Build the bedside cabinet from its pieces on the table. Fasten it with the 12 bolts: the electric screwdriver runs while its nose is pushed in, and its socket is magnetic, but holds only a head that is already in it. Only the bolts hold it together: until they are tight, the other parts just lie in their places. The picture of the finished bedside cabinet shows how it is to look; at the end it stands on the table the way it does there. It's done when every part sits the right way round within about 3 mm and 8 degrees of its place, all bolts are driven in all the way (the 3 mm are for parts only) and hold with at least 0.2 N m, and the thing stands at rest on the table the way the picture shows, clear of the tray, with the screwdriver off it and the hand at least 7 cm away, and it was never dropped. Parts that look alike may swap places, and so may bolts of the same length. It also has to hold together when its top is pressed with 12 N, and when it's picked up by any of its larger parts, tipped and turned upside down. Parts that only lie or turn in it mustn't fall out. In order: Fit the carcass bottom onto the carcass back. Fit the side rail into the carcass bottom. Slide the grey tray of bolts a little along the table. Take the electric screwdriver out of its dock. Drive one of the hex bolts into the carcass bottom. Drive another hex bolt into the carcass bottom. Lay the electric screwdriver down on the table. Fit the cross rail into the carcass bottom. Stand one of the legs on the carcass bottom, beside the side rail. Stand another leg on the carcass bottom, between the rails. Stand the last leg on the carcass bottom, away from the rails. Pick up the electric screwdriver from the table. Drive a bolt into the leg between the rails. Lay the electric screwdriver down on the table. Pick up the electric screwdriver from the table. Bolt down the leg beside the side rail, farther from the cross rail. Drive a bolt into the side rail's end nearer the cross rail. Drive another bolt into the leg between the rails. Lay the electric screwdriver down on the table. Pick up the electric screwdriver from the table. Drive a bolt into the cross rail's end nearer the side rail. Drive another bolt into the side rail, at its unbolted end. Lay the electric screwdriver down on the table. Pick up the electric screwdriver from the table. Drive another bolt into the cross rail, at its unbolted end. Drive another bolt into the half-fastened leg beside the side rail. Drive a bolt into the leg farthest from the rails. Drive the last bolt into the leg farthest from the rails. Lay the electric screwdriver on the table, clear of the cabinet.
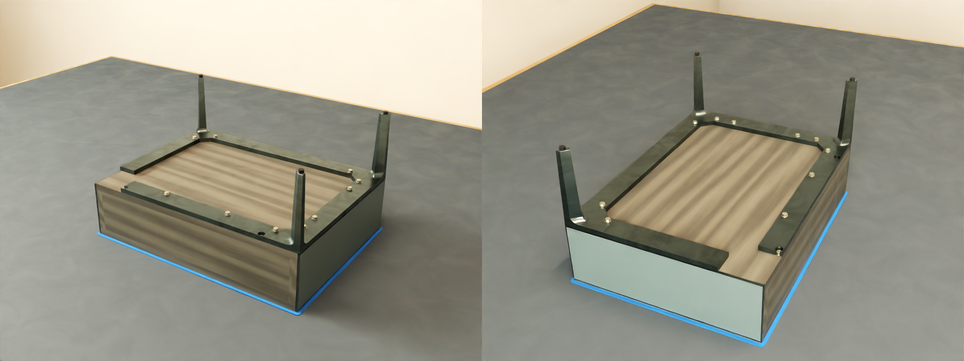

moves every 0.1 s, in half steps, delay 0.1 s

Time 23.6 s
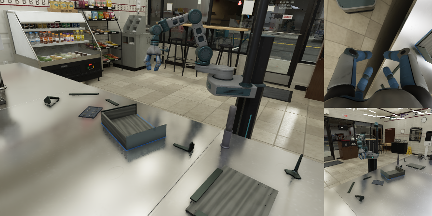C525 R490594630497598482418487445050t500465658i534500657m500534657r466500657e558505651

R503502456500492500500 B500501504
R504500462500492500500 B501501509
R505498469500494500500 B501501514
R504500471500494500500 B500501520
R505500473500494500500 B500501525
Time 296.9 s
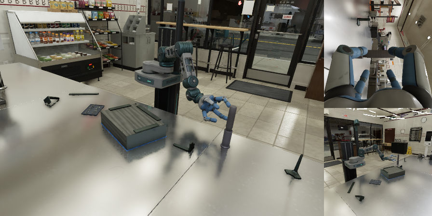C525 R583612491543500410437429470082t500449658i551500658m500550658r449500658e538553587

R515496459
R517498458
R515498463
R512498470
R510500475
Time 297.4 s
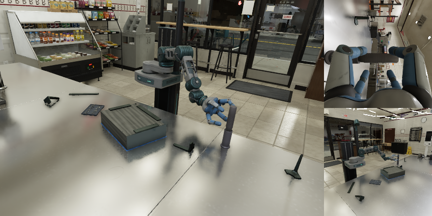C525 R587611481543500409437429470083t500449658i551500658m500551658r449500658e538560585

R506498481
R506498490
R503498496
hold
hold
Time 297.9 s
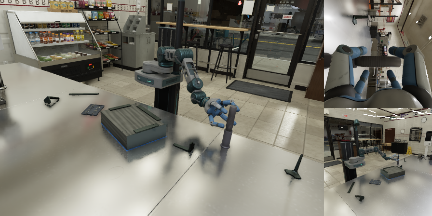C525 R588611477542500409437429470083t500449658i551500658m500551658r449500658e539562585

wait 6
Rt500503500i497500500m500498500r502500500
R500500500t500505500i495500500m500495500r505500500
R501500497t500505500i495500500
R502500495t500503499i495500499m500495499r505500499
R505502493t500508498i488500497m500488497r512500497
R506502495t500501500i499500500m500499500r501500500
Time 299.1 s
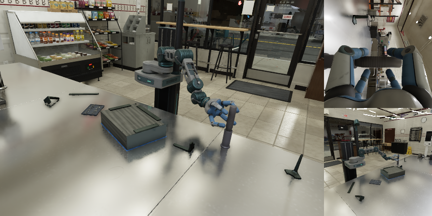C525 R589611476542500409437429470069t500456657i543500657m500544657r456500657e539563585

hold
R499498498
hold
R500500500
Ri501500500
hold
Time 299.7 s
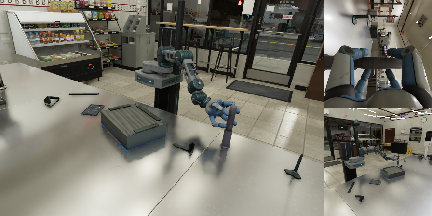C525 R589611476542501409437429470071t500455657i545500657m500545657r455500657e539564585

Rt500505500i495500500m500495500r505500500
Ri495500500
Rt500505500i495500500m500495500r505500500
Rt500504500i496500500m500496500r505500500
Rt500504499i493500498m500493498r506500498
Rt500510497i484500495m500484495r516500495
Rt500516494i476500491m500476491r524500491
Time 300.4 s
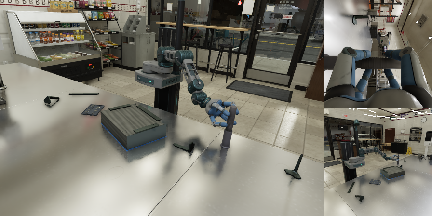C525 R589611476542501409437429470054t500463657i536500657m500536656r464500656e539564585

Rt500521491i468500485m500468485r532500485
Rt500522490i465500482m500466482r534500482
Ri466500482
hold
Rt500520491
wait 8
Rt500516494i473500487m500473487r527500487
Rt500506498i489500496m500489496r511500496
Rt500499500i501500500m500501500r499500500
Rt500497500i503500500m500503500r497500500
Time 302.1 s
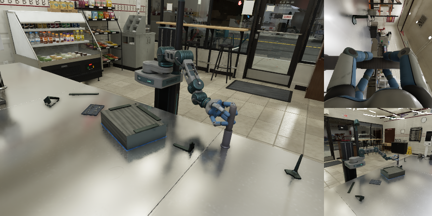C525 R589611476542500409437429470046t500467655i532500656m500532656r468500655e539564585

Rt500496500i504500500m500504500r496500500
Rt500492501i508500501m500508501r492500501
Rt500491501i509500501m500510501r490500501
Rt500494501i507500501m500507501r492500501
Rt500498501i503500501r496500501
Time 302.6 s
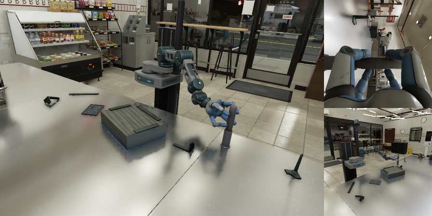C525 R589611476542501409437429470065t500458656i541500657m500542656r459500656e539564585

Rm500501501r499500501
Rt500500501
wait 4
R501500497
hold
hold
hold
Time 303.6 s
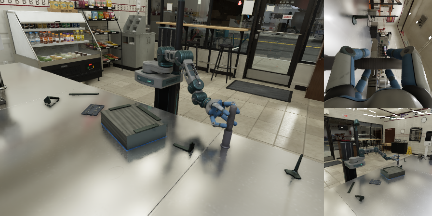C525 R589611475543500409437429470068t500457658i543500657m500544657r456500657e539564584

R500498500
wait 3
Rt500504500i497500500m500496500r503500500
Rt500505500i495500500m500495500r505500500
Rt500505500m500495500r505500500
Rt500502499m500497499
Rt500507498i490500497m500489497r511500497
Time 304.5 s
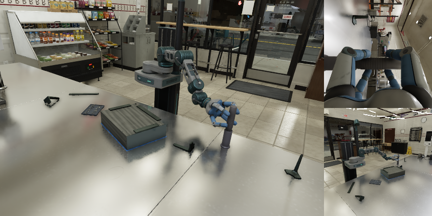C525 R589611475542500409437429470058t500462657i539500657m500539657r461500657e539564585

Rt500515495i478500492m500478492r521500492
Rt500522491i467500485m500467485r532500485
Rt500523490i465500482m500466482r534500482
R498500501t500521490
hold
hold
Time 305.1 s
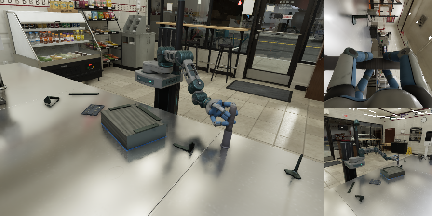C525 R589611475542500409437429470043t500469655i532500655m500531655r468500655e539564584

Rt500520491
R498500501500500500500
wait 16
R498498501m500467482
R498490501
R498480501
R498464501
R500450500
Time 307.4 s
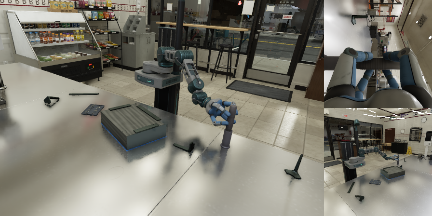C525 R589610475542500409437429470043t500469655i532500655m500531655r468500655e539563585

R502438499
R502430499
R501426502
R500430504
R496432502e495460521
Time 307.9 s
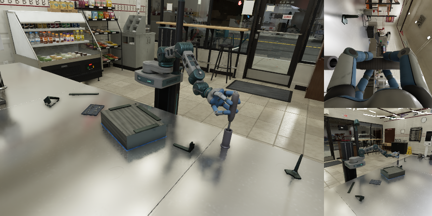C525 R589594475542500409437429470043t500469655i532500655m500531655r468500655e538551587

R492436502501500502500
R481444507504498507500i467501482
R467456519506496513500i467501482
R448472530509492518500i467501482
R439486544513490522500i467501482
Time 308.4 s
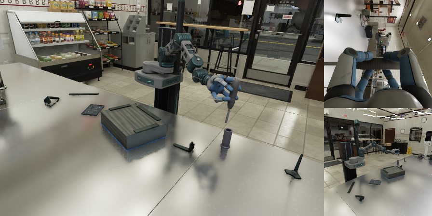C525 R584579478544507410442426466043t500469655i532500655m500531655r468500655e531534594

R423500547516488528500i467501482r532501483
R414510552518486531500i467501482r532501483
R408516553518484531500i467501482r532501483
R411516555518482531500i467501482r532501483
R413516559517480530500i467501482r532501483
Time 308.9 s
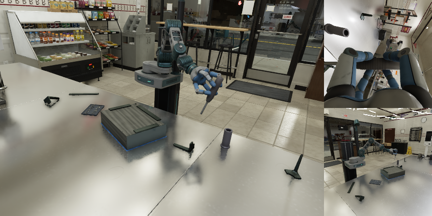C525 R566581491549529418465420451043t500469655i532500655m500531655r468500655e517521601

R414516561517480530500i467501482r532501483
R412518557517480530500i467501482r532501483e452476528
R412522557519478529500i467501482r532501483
R413524559519476529500i467501482r532501483
R413524559518476527500i467501482r532501483
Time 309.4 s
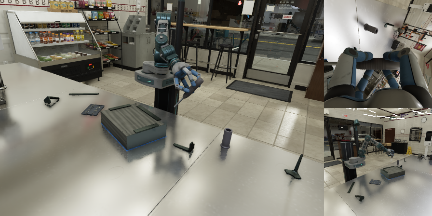C525 R543586507551555433496424435043t500469655i532500655m500531655r469500655e503512609

R415524558517476525500i467501482r532501483
R417522557519474524500i467501482r532501483
R413522554519474524500i467501482r532501483
R410524553519474524500i467501482r532501483
R413524554520472522500i467501482r532501483
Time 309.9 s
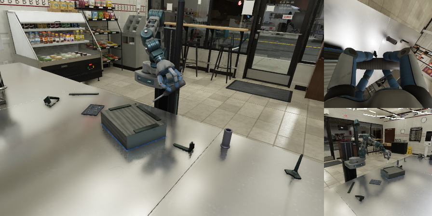C525 R521593523548575455528438427043t500469655i532500655m500531655r469500655e492510613

R413524554520470522500i467501482r532501483e468504489
R411526555520470522500i467501482r532501483
R414526556521472519500i467501482r532501483
R411528555522472518500i467501482r532501483
R409532554521470516500i467501482r532501483
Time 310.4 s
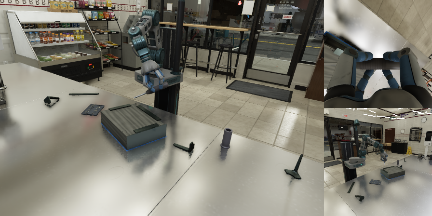C525 R498600539541589481557458429043t500469655i532500655m500531655r469500655e483510612

R412536553521468516500i467501482r532501483
R413540554521470516500t500519492i467501482r532501483
R413540554522470513500i467501482r532501483
R413540554524470513500i467501482r532501483
R413542554524470513500i467501482r532501483
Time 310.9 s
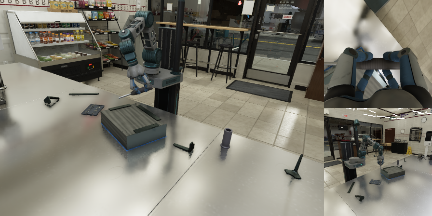C525 R472611556530595511581481444043t500469655i532500655m500531655r469500655e471513606

R415542553523470511500i467501482r532501483
R421540553522470509500i467501482r532501483
R428536549522472509500i467501482r532501483
R440528541520478508500i467501482r532501483e483520470
R453522532516482505500i467501482r532501483
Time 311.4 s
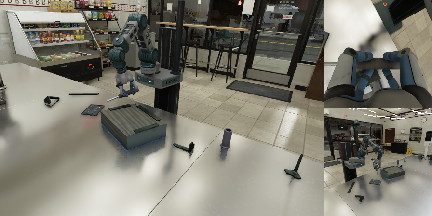C525 R451621570517592536594496465043t500469655i532500655m500531655r469500655e463518599

R468514520511488504500i467501482r532501483
R479508512506492504500i467501482r532501483
R490502507i467501482r532501483
Ri467501482r532501483
R500498500501500502500i467501482r532501483
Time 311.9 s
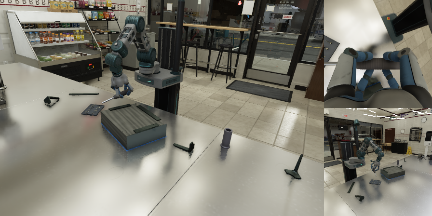C525 R445624575512589543596500472043t500469655i532500655m500531655r469500655e461519596

Ri467501482r532501483
Ri467501482r532501483
Ri467501482r532501483
Ri467501482r532501483
Ri467501482r532501483
Ri467501482m500467481r532501483
Ri467501482r532501483
Ri467501482r532501483
Ri467501482r532501483
Ri467501482r532501483
Ri467501482r532501483
Ri467501482r532501483
Ri467501482r532501483
Ri467501482r532501483
Ri467501482r532501483
Ri467501482r532501483
Ri467501482r532501483
Ri467501482r532501483
Ri467501482r532501483
Ri467501482r532501483
Ri467501482r532501483
Ri467501482r532501483
Ri467501482r532501483
Ri467501482r532501483
Ri467501482r532501483
Ri467501482r532501483
Ri467501482r532501483
Ri467501482r532501483
Ri467501482r532501483
Ri467501482r532501483
Ri467501481r532501483
Ri467501481r532501483
R499498498i467501482r532501483
R497498495497504499500i467501482r532501483
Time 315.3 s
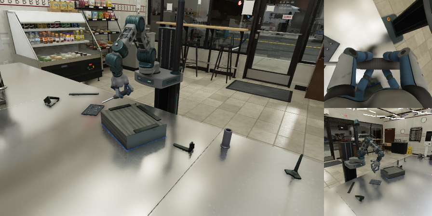C525 R445624575512589544596501472043t500469655i532500655m500531655r469500655e461520596

R494500487494508501500i467501482r532501483
R488502479490514498500i467501482r532501483
R484504468486520498500i467501482r532501483
R476506461482528495500i467501482r532501483
R472508453479532495500i467501482r532501483
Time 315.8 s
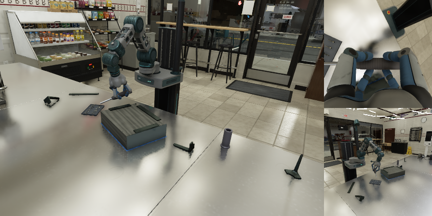C525 R442625569518592534592497461043t500469655i531500655m500531655r469500655e457521597

R471510450479534493500i467501482r532501483
R471510450478536491500i467501482r532501483
R472512453479534490500i467501482r532501483
R476514461482528491500i467501482r532501483
R482512469486522494500i467501482r532501483
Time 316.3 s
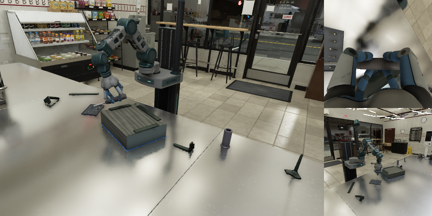C525 R436628557530595512577484438043t500469655i531500655m500531655r469500655e447524598

R489510479491516496500i467501482r532501483
R495508489495508498500i467501482r532501483
R498506496i467501482r532501483
R500502500i467501482r532501483
Ri467501482r532501483
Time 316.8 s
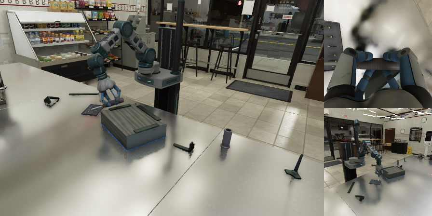C525 R433631551534594502568477431043t500469655i531500655m500531655r469500655e442527598

Ri467501482r532501483
Ri467501482r532501483
Ri467501482r532501483
Ri467501482r532501483
Ri467501482r532501483
Ri467501482r532501483
Ri467501482r532501483
Ri467501482r532501483
Ri467501482r532501483
Ri467501482r532501483
Ri467501482r532501483
Ri467501482r532501483
Ri467501482r532501483
Ri467501482r532501483
Ri467501482r532501483
Ri467501482r532501483
Ri467501482r532501483
Ri467501482r532501483
Ri467501482r532501483
Ri467501482r532501483
Ri467501482r532501483
Ri467501482r532501483
Ri467501482r532501483
Ri467501482r532501483
Ri467501482r532501483
R493502499500504500500i467501482r532501483
R479512495500508500500i467501482r532501483
R474516493500508500500i467501482r532501483
R484510495i467501482r532501483
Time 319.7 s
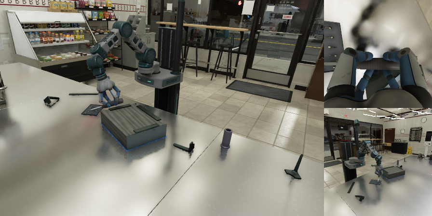C525 R431633551534594501566477429043t500469655i531500655m500531655r469500655e440530597

R496500500498502501500i467501482r532501483
Ri467501482r532501483
R498498501i467501482r532501483
Ri467501482r532501483
R500498500i467501482r532501483
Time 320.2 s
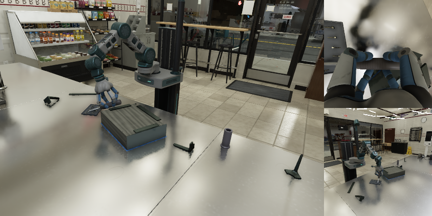C525 R429634550534594499565476428043t500469655i531500655m500531655r469500655e439530597

Ri467501482r532501483
Ri467501482r532501483
Ri467501482r532501483
R500502500i467501482r532501483
R500510500i467501482r532501483
R500512500t500518493i467501482r532501483
Ri467501482m500466480r532501483
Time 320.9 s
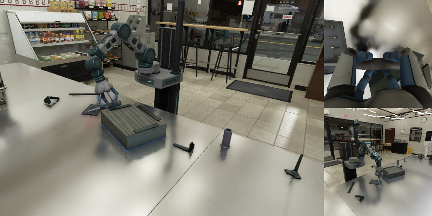C525 R429636550533594499565477428043t500469655i532500655m500531655r469500655e439530596

Ri466501482r532501484
Ri466501482r531501484
Ri466501482r531501484
Ri466501481r531501483
Ri466501481r531501483
Ri466501481r531501483
Ri466501481r531501484
Ri466501481r531501484
Ri466501481r531501484
Ri466501481r531501484
Ri466501481r531501484
Ri466501481r531501484
Ri466501481r531501484
Ri466501481r531501484
Ri466501481r531501484
Ri466501481r531501484
Ri466501481r531501484
Ri466501481r531501484
R499498503i466501481r531501484
R498492505501498497500i466501481r531501484
